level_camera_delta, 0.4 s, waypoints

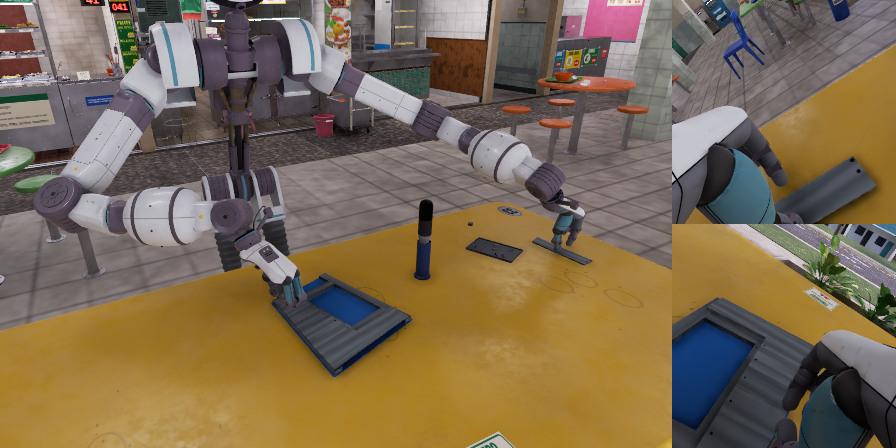R -136 641 945, 10 99 7, 71 -2 -71, 2, tips 24 42 133, 27 75 135, 9 54 93. L 692 669 1280, 1 100 2, -86 1 -51, 19, tips 22 -30 153, 22 -86 155, 9 -54 93. Base. Camera 1458, -1 42 91, 100 3 0

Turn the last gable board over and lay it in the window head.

R500500500500500500499t500501500i500499500m500500500 L500505501500500500501t500501501i500500500m500499500 B500500500
